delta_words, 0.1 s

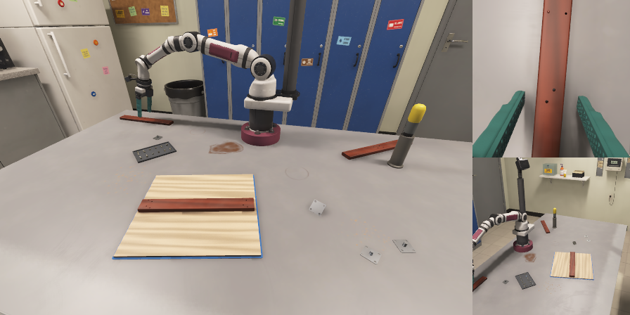R -482 383 1091, -24 97 8, 32 0 95, 64. Camera 434, -1 52 85, 100 2 0

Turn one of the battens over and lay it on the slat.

R left 1 down 4
